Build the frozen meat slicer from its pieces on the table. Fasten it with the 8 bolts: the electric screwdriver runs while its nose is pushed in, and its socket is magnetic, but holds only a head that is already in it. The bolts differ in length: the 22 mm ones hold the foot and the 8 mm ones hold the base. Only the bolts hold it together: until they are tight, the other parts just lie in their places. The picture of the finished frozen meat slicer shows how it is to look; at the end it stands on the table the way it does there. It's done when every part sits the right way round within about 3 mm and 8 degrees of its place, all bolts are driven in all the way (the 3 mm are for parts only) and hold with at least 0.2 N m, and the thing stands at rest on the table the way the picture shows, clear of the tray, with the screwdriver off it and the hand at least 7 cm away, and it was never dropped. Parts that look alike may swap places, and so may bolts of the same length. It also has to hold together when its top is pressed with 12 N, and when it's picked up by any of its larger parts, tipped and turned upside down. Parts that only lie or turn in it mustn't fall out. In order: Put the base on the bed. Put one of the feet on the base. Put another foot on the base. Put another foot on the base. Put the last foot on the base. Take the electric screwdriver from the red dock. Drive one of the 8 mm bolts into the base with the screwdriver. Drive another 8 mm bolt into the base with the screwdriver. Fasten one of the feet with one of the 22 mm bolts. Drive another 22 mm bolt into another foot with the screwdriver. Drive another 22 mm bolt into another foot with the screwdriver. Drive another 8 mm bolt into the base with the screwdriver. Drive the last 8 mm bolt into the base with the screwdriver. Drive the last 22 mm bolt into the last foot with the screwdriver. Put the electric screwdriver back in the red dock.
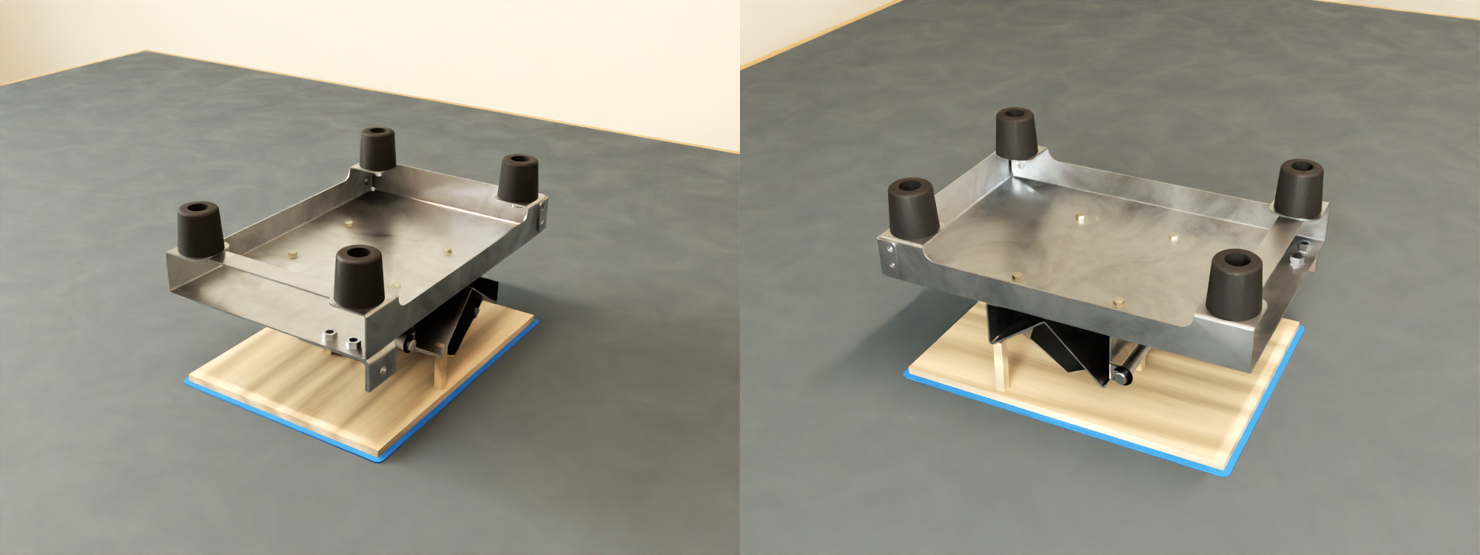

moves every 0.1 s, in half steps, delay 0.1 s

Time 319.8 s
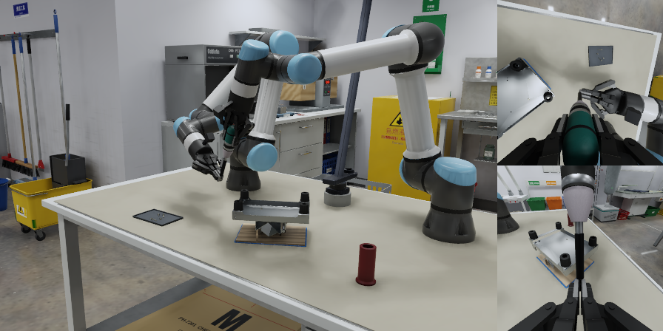C513 R477590599551547428418500443001 L487557585475591532427460556035

L498500500515446480500
L498500500516446482500
L500500500512458486500
L500500500505480493500
hold
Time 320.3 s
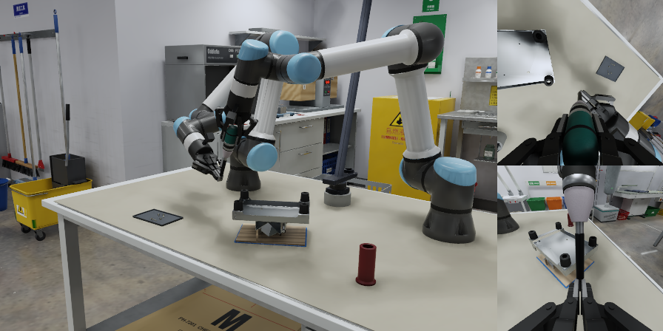C513 R477590599550547428418500443001 L487557584475591532405470513035

hold
hold
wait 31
R500500500500500500514
R500500500500500500503
hold
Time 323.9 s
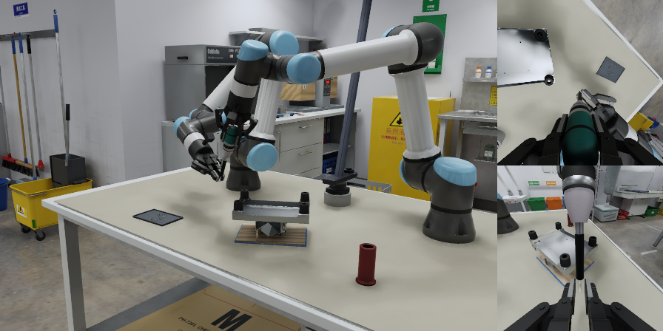C513 R477590599550547428418500443015 L487557585476592532405470513035

hold
L500496500
L502492498
R500500502 L507484493
R497496507 L520470483498500498500
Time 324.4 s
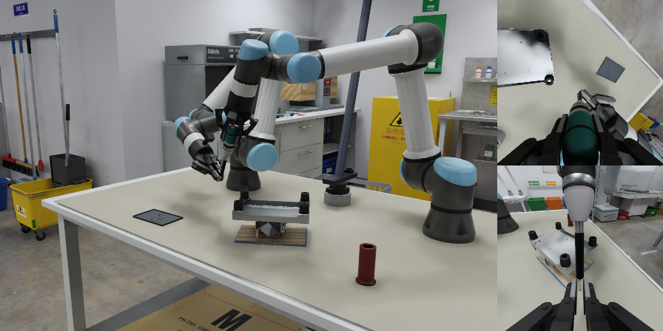C513 R477590599550547428418500443008 L488556584476592532405470513035

R492492511498498500500 L534456471493500495500
R484490518498494502500 L551448458491500493500
R481488523499488506500 L564450451488500490500
R479490523495480511500 L577460447486500488500
R479492519494472515500 L587468443484500488500
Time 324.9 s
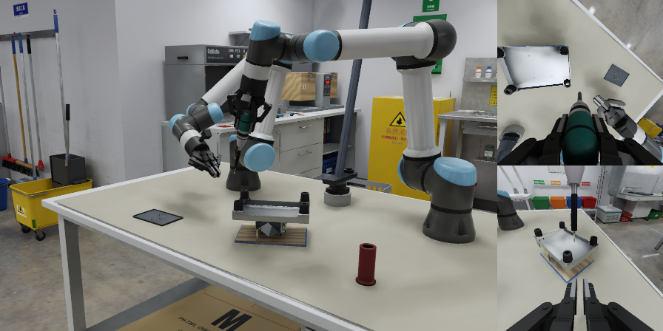C513 R473588604554548431423494436008 L503544573482595524404478515035

R478496515494468517500 L591480443484500488500
R475498512492466517500 L591490441484500488500
R475502512492466517500 L591504443484500488500
R475504512495468519500 L587518447484500488500
R475504510493468519500 L582532450484500488500
